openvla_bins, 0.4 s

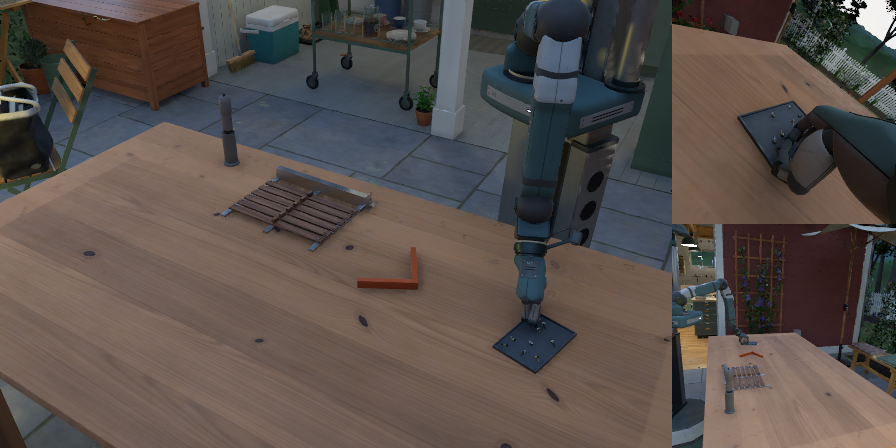R 404 201 1279, 16 88 46, -40 48 -78, 0, tips 18 39 106, 19 52 108, 7 45 63. Base. Camera 880, -1 -83 -55

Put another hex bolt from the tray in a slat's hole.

128 121 123 128 128 128 0 128 128 128 128 128 128 128 128 127 128 128 128
